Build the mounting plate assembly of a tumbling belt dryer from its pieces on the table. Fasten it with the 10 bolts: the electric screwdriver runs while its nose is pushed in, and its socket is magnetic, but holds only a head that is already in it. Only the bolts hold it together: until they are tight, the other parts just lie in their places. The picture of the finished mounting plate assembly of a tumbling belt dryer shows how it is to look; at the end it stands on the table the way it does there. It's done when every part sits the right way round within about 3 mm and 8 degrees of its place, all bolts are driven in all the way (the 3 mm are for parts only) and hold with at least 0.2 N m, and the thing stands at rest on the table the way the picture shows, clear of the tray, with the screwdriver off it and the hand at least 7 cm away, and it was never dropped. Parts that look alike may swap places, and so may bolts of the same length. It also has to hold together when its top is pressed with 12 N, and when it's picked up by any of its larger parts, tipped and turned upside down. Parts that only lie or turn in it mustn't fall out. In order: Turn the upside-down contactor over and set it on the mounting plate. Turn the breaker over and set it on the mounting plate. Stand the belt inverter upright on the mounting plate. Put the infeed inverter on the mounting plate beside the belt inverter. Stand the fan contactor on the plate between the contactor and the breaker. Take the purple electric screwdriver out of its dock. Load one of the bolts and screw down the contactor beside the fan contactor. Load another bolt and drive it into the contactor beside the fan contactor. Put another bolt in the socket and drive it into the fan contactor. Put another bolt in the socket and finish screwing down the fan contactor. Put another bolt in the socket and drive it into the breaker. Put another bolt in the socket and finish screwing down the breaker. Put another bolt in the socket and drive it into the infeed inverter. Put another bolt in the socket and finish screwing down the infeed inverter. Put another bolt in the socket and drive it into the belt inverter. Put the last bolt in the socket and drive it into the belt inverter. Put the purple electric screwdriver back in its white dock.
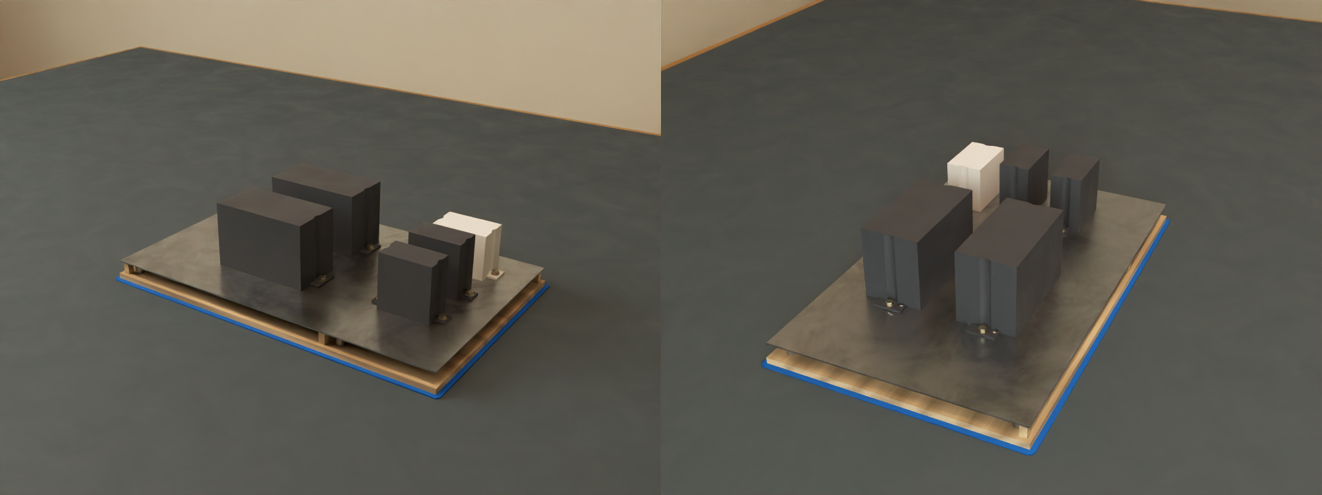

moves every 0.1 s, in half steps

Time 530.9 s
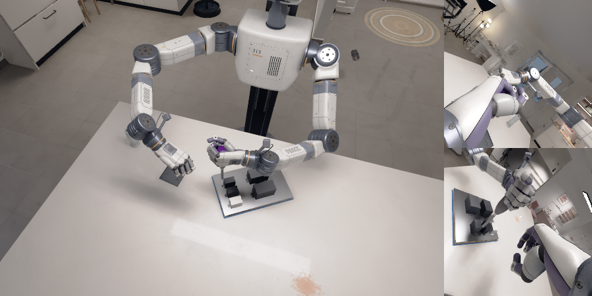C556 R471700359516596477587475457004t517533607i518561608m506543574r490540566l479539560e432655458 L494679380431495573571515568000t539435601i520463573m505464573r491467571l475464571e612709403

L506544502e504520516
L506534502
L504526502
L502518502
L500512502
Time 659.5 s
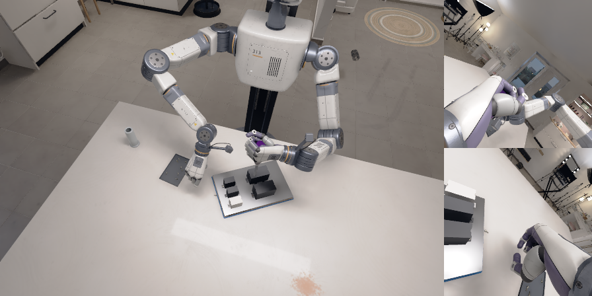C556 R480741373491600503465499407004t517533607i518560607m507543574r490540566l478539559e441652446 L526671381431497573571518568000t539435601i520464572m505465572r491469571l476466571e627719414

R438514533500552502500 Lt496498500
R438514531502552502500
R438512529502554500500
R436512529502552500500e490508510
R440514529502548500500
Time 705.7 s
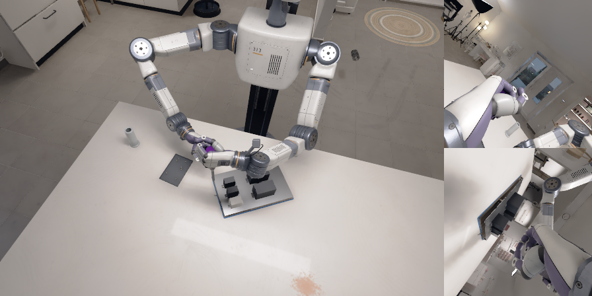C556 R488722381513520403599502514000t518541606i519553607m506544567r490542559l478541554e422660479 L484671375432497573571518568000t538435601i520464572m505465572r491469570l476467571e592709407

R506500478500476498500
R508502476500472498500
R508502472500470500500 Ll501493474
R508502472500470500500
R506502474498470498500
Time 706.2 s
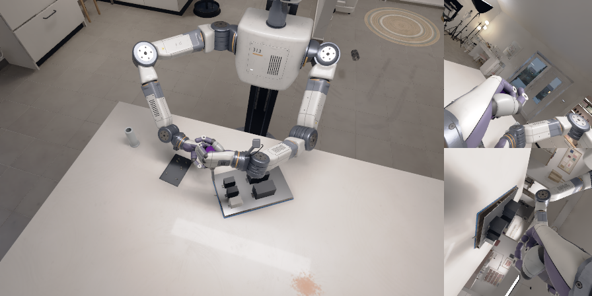C556 R491723375537520409592501538000t518541606i519553607m506544567r490542559l478541554e428654465 L484671375432497573571518568000t538435601i520464572m505465572r491469570l477466571e592709407

R506502476498472498500
R506504478500474500500
R506500480500478500500
R504500484500484500500
R502498490500490498500 Lt495497499
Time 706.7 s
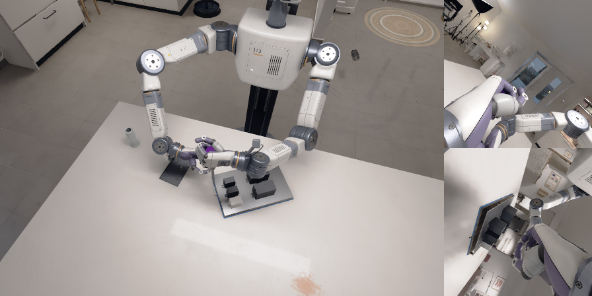C556 R493723370554519418583501555000t518541606i519553607m506544567r490542559l478541554e435655453 L484671375432497573571518568000t538435601i520464572m505465572r491469570l477467571e592709407

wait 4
Lt496497499
hold
Li501494480l500493474
hold
hold
hold
Ll501493474
hold
hold
Rt499502498
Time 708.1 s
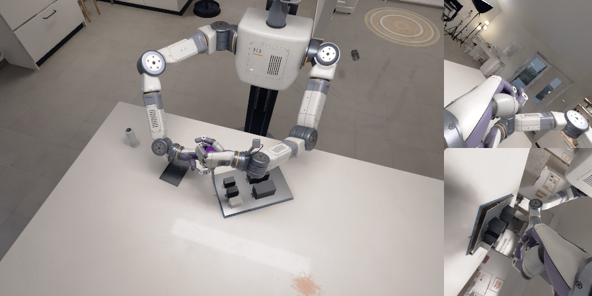C556 R493723370555519419583500556000t518541606i519553607m506544567r490542559l478541554e436655452 L484671375432497573571518568000t538435601i520464572m505465572r491469570l476467571e592709407

hold
hold
Rt500502499i500498499
hold
R502502500
R504504498
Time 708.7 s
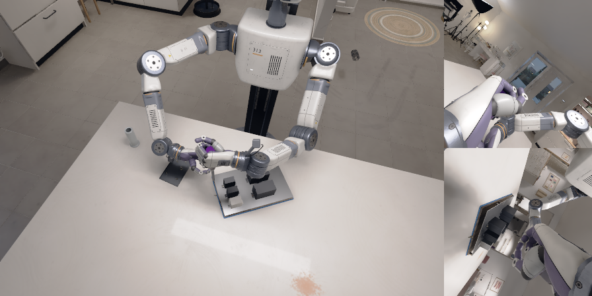C556 R493723370555519419583500556000t517541606i519553607m506544567r490542559l478541554e436655452 L484671375432497573571518568000t538435601i520464572m505465572r491469570l476467571e592709407

R506508494
R510514488500498500500
R514518482
R514516478502498500500
R516512478
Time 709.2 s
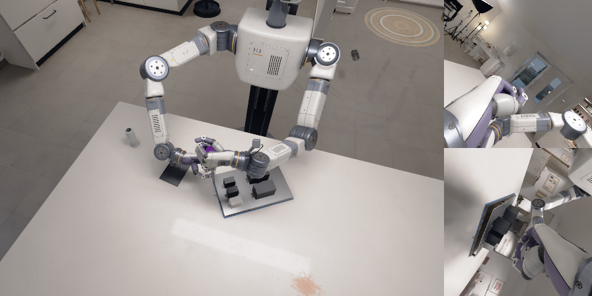C556 R496726367556519420582500557000t517541606i519553607m506544567r490542559l478541554e439659448 L484671375432497573571518568000t538435601i520464572m505465572r491469570l476467571e592709407

R516504478
R516500478
R510496482 Ll502493474
R506496490t501502499
R502494496
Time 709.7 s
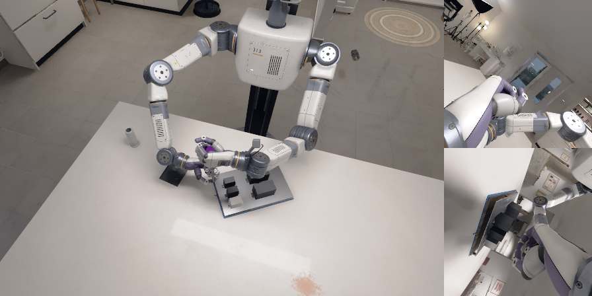C556 R499727362557519420582499558000t517541606i519553607m506544567r490542559l478541554e443660444 L484671375432497573571518568000t538435601i520464572m505465572r491469570l477467571e592709407

R500494498500500500500 Ll501493474
R500496500
R500498502 Lt496498498
R500498502
R500496500
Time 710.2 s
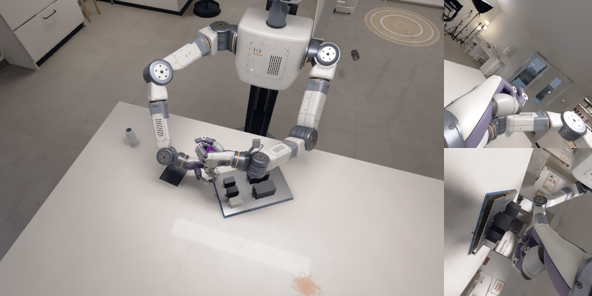C556 R499726362557519420582499558000t518541606i519553607m506544567r490542559l478541554e443659444 L484671375432497573571518568000t538434600i520464572m505465572r491469570l477467571e592709407

hold
R500498500
Lt497498501
hold
hold
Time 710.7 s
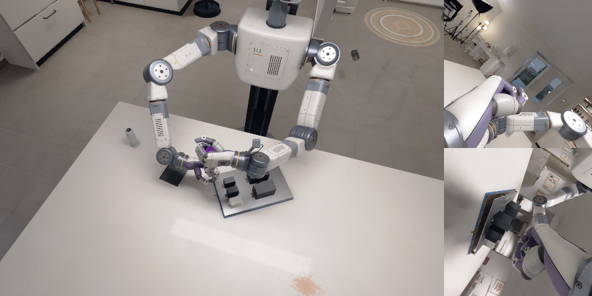C556 R499725362557519420582499558000t518541606i519553607m506544567r490542559l478541554e443659444 L484671375432497573571518568000t539435601i520464572m505465572r491469570l477467571e592709407

hold
Lt496498499
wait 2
Ll500493474
Rt501504498i501496498
R500498502t501506497i501495497m500501498r500500498l500501498
hold
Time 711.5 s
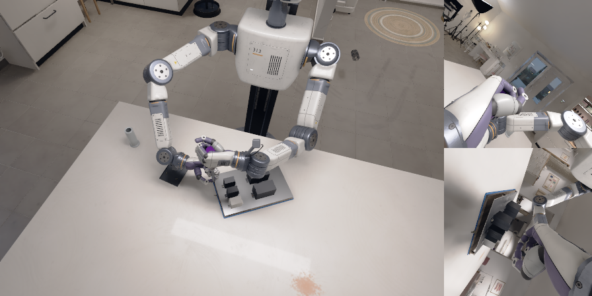C556 R499725362557519420582499558000t518541606i519553607m506544566r490542559l478541554e443659445 L484671375432497573571518568000t538435601i520464572m505465572r491469570l476467571e592709407

R500498500m500501497r500501497l500501498 Ll501493474
hold
Rl500500499
Rm500500499
R500500502
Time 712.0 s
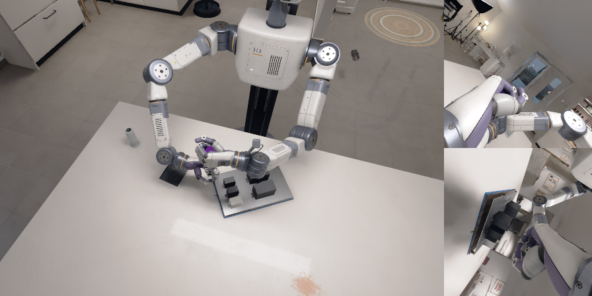C556 R499725362557519420582499558000t518541606i519553607m506545563r490543556l478542551e443659445 L484671375432497573571518568000t538435601i520464572m505465572r491469570l476467571e592709407

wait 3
Lt495498499
hold
hold
Lt496498500
hold
R500498500
hold
R500496500
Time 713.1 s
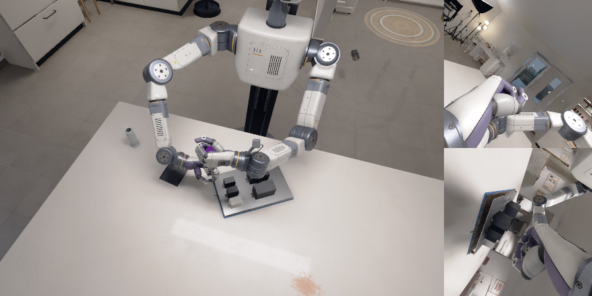C556 R499725362557519420582499558000t518541606i519553607m506545563r490543556l478542551e443659445 L484671375432497573571518568000t538435601i520464572m505465572r491469570l476467571e592709407

R500500500 Li500493480r498489476
hold
R500502502 Ll502493474
R500504502
hold
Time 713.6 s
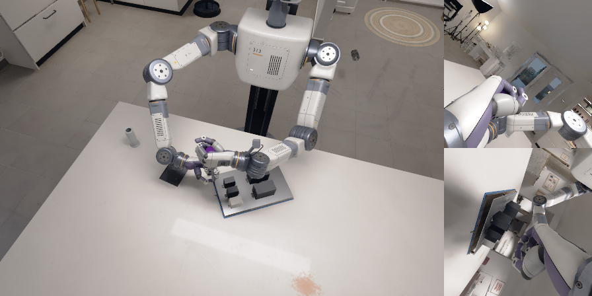C556 R499725362557519420582499558000t518541606i519553607m506545563r490543556l478542551e443659445 L484671375432496573571518568000t538435601i519464572m505465572r491469570l477467571e592709407

hold
Ll501493474
Li501493480
Lr499489476
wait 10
L500498500l500493474
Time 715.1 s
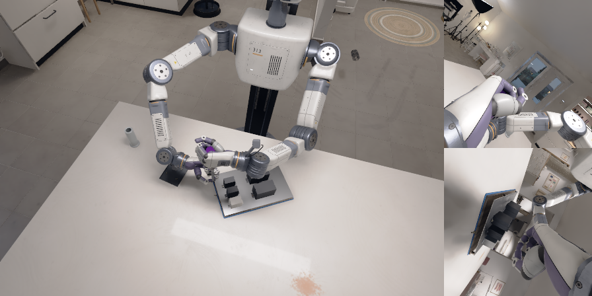C556 R499726362557519420582499558000t517541606i519553607m506545563r490543556l478542551e443659445 L484671375432496573571518568000t538435601i520464572m505465572r491469570l477467571e592709407

hold
Li502494480r499489476
Lt497497500l501493474
hold
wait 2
Lt496497498i501493480
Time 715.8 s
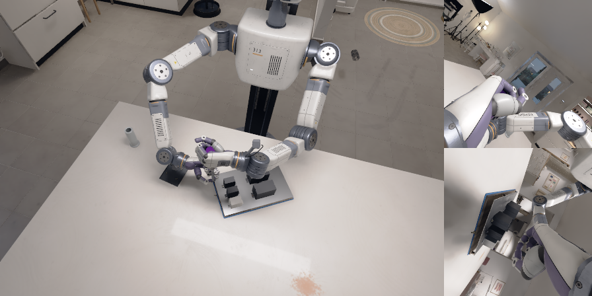C556 R499726362557519420582499558000t517541606i519553607m506545563r490543556l478542551e443659445 L484671375432496573571518568000t539435601i520464572m505465572r491469570l476467571e591709407

hold
hold
hold
Lt496497499
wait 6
Li500493480
hold
hold
hold
Lt495498499
hold
Ll502492474
Li501493480
Lm501494478
Ll501493474
hold
hold
Lt496498500
Rt502506497
hold
Rt501503498i501497498 Lm500494478
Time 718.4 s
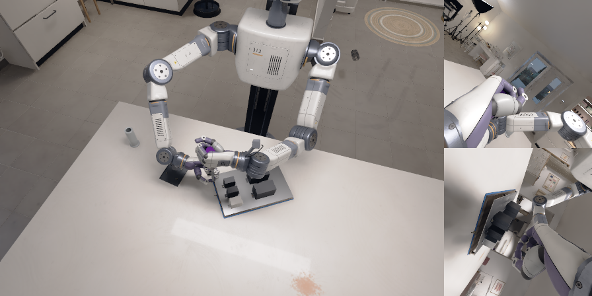C556 R499726362557519420582499558000t518541606i519553607m506545563r490543556l478542551e443659445 L484671375432496573571518568000t538435601i520464572m506465572r491469570l477467571e592709407

Rt499500500i500499500
Rt500498500i500502500 Ll500493474
R502500500t500496500i499504500
Rt500493501i499508500m500499502r500499502l500499501
Rm500499506l501498503
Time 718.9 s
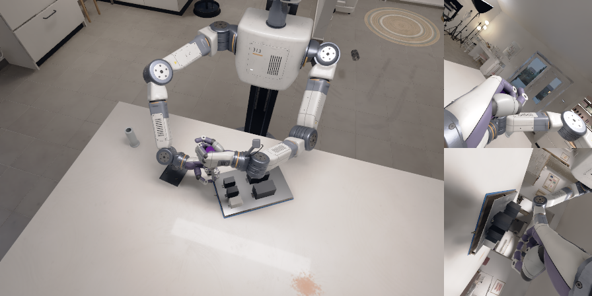C556 R499726362557519420582499558000t518537606i518558607m506545563r490543557l478541551e443659444 L484671375432497573571518568000t538435601i520464572m506465572r491470570l476467571e592709407

Rt500496500r500498506l501498505
Rt500498500m500500506r500499504l501499503
Rm500500506l500500502 Lr500489476
Rt500499500r500500502l500500502 Ll501493474
R500502500 L500496500t497497499
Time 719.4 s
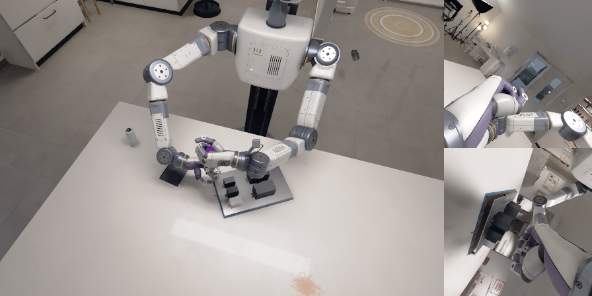C556 R499726362557519420582499558005t517533606i518562607m506544573r490541562l478539556e443659444 L484671375432497573571518568000t538435601i520464572m506465572r491469570l476467571e592709407

R498504500m500500501r500500502l500500502 L500492500i502493480
R498508502r500500502l500500502 L500482500
R496508506 L500472500r499489475
R492508514502502500500r500499502l501500502 L502460502
R486502520502508498500 L502448502l501492474
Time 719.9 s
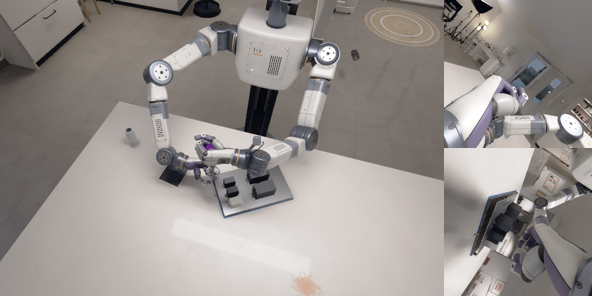C556 R498728363556520420582499557005t517532606i518562607m506543574r490541565l479539559e442660445 L484666375432497573571518568000t539435601i520464572m506465572r491470570l477467571e592707405

R486494524504516496500t500501500i500499500 L504438504i501493480
R488484526506526492500t500504499i500497499m500500499r500500498l500500498e455490551 L508436506
R492474526508536490500t501506498i501495498m500500497r500500497 L522444510r498489476
R494470524510544488500t500499500i500500501m500500501r500500501l500499500 L540460519498500500500t495497499
R496466522512550486500t500498501r500500502l500500501 L558480525m499494478e556516497
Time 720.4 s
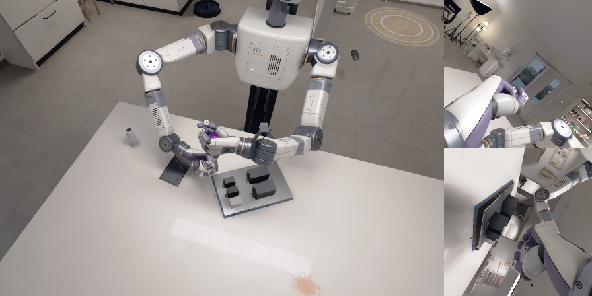C556 R494723368535522409594490534000t518536605i519558607m507543572r490540564l479539558e431658458 L488653377431497573571518568000t539435601i520464572m506465572r491470570l477467571e595702401

R498466518512552484500 L570502529500500502500e574524503
R498468516510546486500i500501500 L566518525
R498474514508536490500 L550528519
R498482510508530492500 L534532512500502502500i500493481
R498484508506528492500e491554546 L526534510
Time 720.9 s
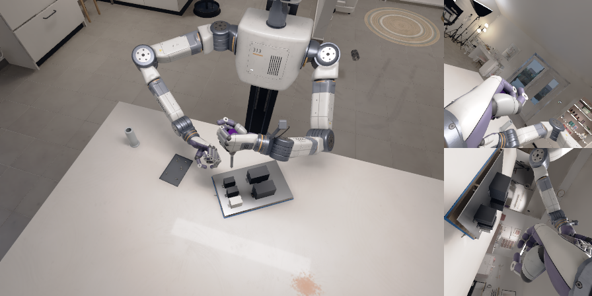C556 R492717372503528404598479496004t518534606i518561608m507543574r490540566l479539559e424667476 L503657382431495572571519568000t538435601i520464572m505465572r491470570l477467571e609710404

R500482508506526492500 L524538508
R500478510506526492500 L526542508498500500500m500494479
R500478510508526492500e498466490 L526550510
R496478510512526492500 L524556510498500502500r499489476l500492474e524530530
R492474510518524490500 L522564510l500491475
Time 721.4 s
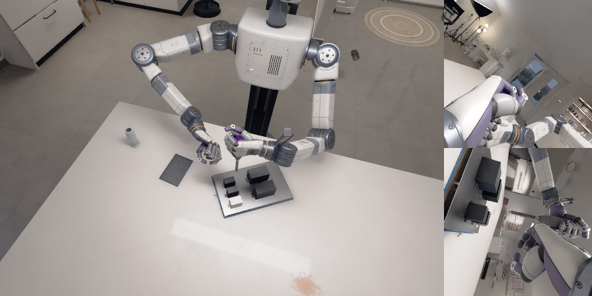C556 R491712374484536408592473473004t518534606i518561608m507543574r490540566l479539559e423666478 L509669384431494572570520568000t538435602i519464572m505465572r491470570l477468570e615717412

R488470512524516486500 L518570510i501493481l500492474
R484464514532502482500 L508566506l500491475
R484464514538488480500 L500562502l500491474
R484462514540478479500 L496556498m501494479l501491475
R482462512540476477500 L494550498l500491474
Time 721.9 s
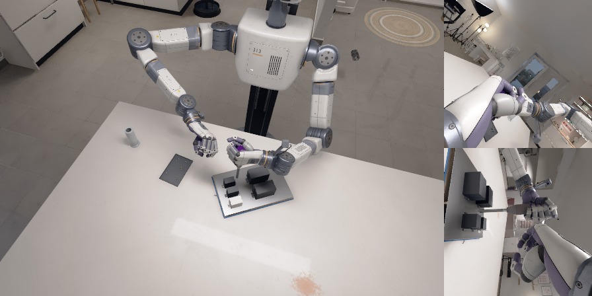C556 R488704378492562422589469466004t518534606i518561608m507543574r490540566l479539559e421651482 L511686385431494572570520568000t538435602i519464572m505465572r491470570l477468570e616724420

R484466510536476478500 L496538498l501491475
R488470508530478482500 L498530500l500491474
R492480506522484488500e506470494 L500518498l501491475
R496488502516490492500 L498510498l500491474
R498496502 Ll500491475
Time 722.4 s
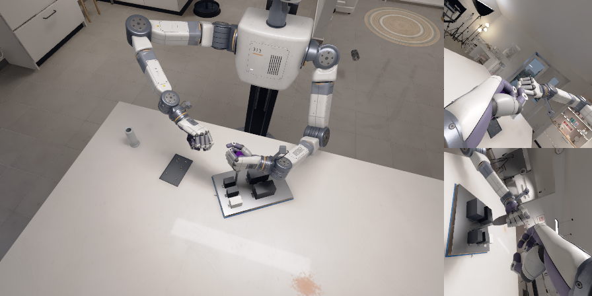C556 R486698380513578439589464472004t518534606i518561608m507543574r490540566l479539559e422640482 L510692385431494572570521568000t538435602i520464572m506465572r491470570l477468570e615726423

Ll500491474
Li502493481l501491475
Ll500491474
Lt496498498m500494479l501491475
Lr499489476l500491474
Ll500491475
Li501493481l500491474
Lt497498500l500491475
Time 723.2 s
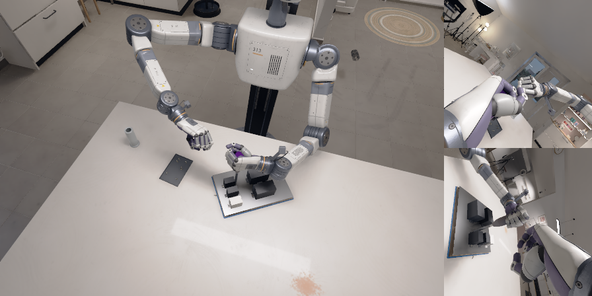C556 R486698381514579440589463472004t518534606i518561608m507543574r490540566l479539559e422639482 L510693385431494573570520568000t538434600i520464572m506465572r491470570l477469570e615726423

Ll500491474
Ll501491475
Ll500491474
Lt496498500l501491475
Ll500491474
Ll500491475
Ll500491474
Ll500491475
Ll500491474
Ll501491475
Ll500491474
Ll501491475
Lt496497499i500493481l500491474
Ll500491475
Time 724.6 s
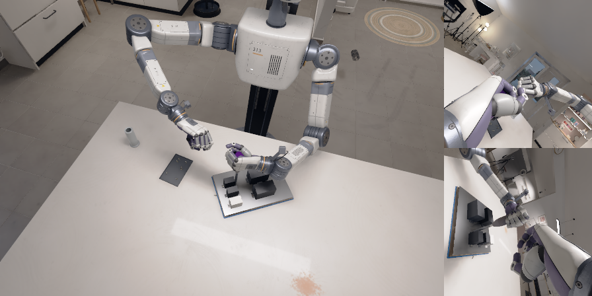C556 R486698381514579440589463472004t518534606i518561608m507543574r490540566l479539559e422639482 L510693385431494573570520568000t538435601i520464572m506465572r491470570l477469570e615726423

Lm499494479l500491474
Ll501491475
Li501493481l500491474
Ll501491475
Ll500491474
Lm500494479l500491475
Ll500491474
Ll501491475
Ll500491474
Ll500491475
Ll500491474
Ll501491475
Ll500491474
Ll501491475
Lm501494479l500491474
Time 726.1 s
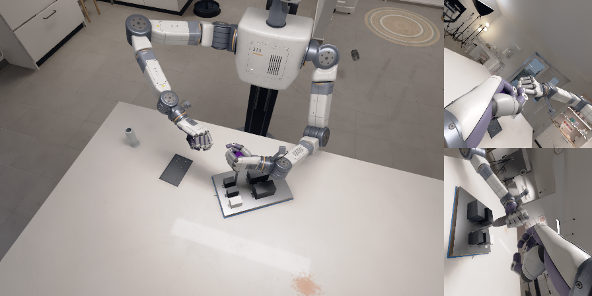C556 R486698381514579440589463472004t518534606i518561608m507543574r490540566l479539559e422639482 L510693385431494573570520568000t538435601i520464572m505465572r491470570l477469570e615726423

Ll500491475
Ll500491474
Ll501491475
Ll500491474
Ll500491475
Ll500491474
Lm500494479l501491475
Ll500491474
L498500500l500491475
L496502500l500491474
Ll501491475
L498502502l500491474
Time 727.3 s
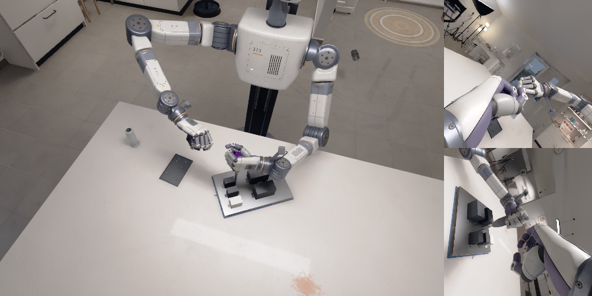C556 R486698381514579440589463472004t518534606i518561608m507543574r490540566l479539559e422639482 L510693385431494573570520568000t538435601i520464572m506465572r491470570l477469570e614726423

L500502500l501491475
L500504500i502493481l500491474
L500504500l500491475
Ll500491474
L502502500i501493481l500491475
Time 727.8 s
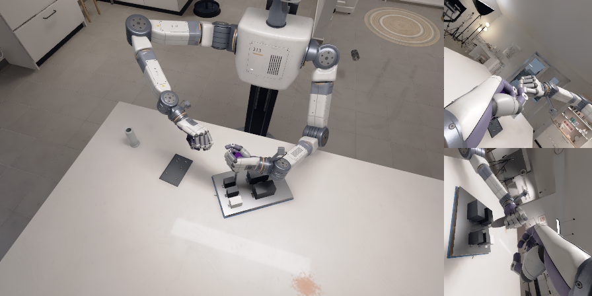C556 R486698381514579440589463472004t518534606i518561608m507543574r490540566l479539559e422639482 L509694385431494573570520568000t538435601i520464572m506465572r491470570l477469570e614726423

L502504502l500491474
L502506502l501491475
L500504502l500491474
L500502502l501491475
L500502502l500491474
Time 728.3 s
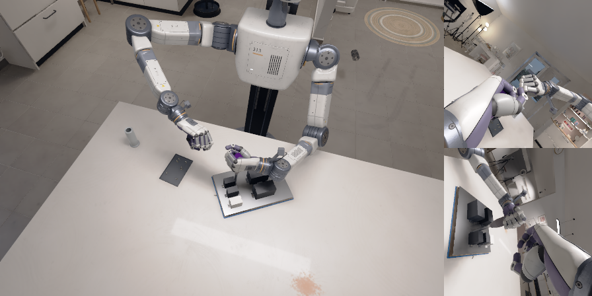C556 R486698381514579440589463472004t518534606i518561608m507543574r490540566l479539559e422639482 L510695385431494573570521568000t538435601i520464572m506465572r491470570l477469570e614726424

L498502502t496497499l500491475
L494502502l500491474
L494500498l500491475
L498500494l500491474
L504498494l500491475
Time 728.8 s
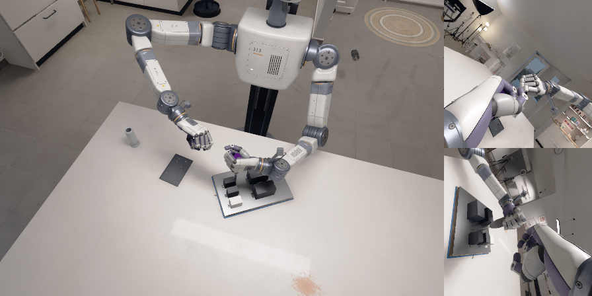C556 R486698381514579440589463472004t518534606i518561608m507543574r490540566l479539559e422639482 L509696385431495573571520568000t538435601i520464572m506465572r491470570l477469570e613726423

L506498498l500491474
L506500502m499494479l501491475
L504500504l500491474
L500500506l501491475
L498500504l500491474
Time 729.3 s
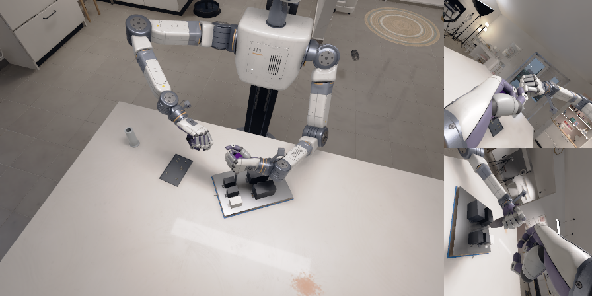C556 R486698381514579440589463472004t518534606i518561608m507543574r490540566l479539559e422639482 L510696385432494573570521568000t538435601i520464572m505465572r491470570l477469570e614727424

L496500502l500491475
L496498500l500491474
L498498498m500494479l500491475
L500500496l500491474
L502500498502500500500l501491475
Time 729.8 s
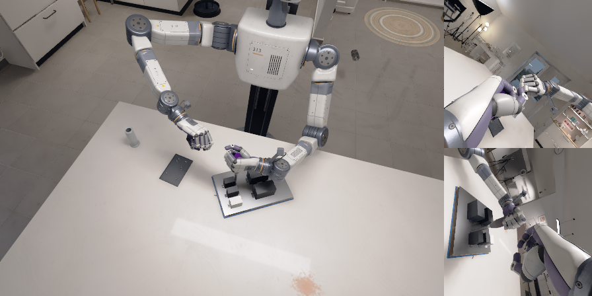C556 R486698381514579440589463472004t518534606i518561608m507543574r490540566l479539559e422639482 L509696385432494573570520568000t538435601i520464572m505465572r491470570l477469570e614726424

Lt495497499i500493481l500491474
Ll500490475
Ll500491474
Li501493481l501491475
Ll500491474
Ll500491475
Lm501494479l500491474
Ll501491475
Ll500491474
Ll500491475
Ll500491474
Lt496497499l501490475
Ll500491474
Ll500491475
Lm500494479l500491474
Ll500491475
Ll500491474
Lt497496499l500490475
Ll500491474
Ll501490475
Ll500491474
Lt496496498l500490475
Ll500491474
Ll500491475
Ll500491474
Lt496496498l500490475
Li502493481l500491474
Ll500490475
Ll500491474
Li501493481l500490475
Ll500491474
Ll500490475
Ll500491474
Ll500490475
Ll500491474
Ll500490475
Lm499494479l500491474
Lt495496498l500490475
Ll500491474
Ll500490475
Ll500491474
Lm500494479l500490475
Lr498489476l500491474
Lt496497498l500490475
Ll500491474
Ll500490475
hold
L500502500r499489476
L500504500l500491474
L500506500l500490475
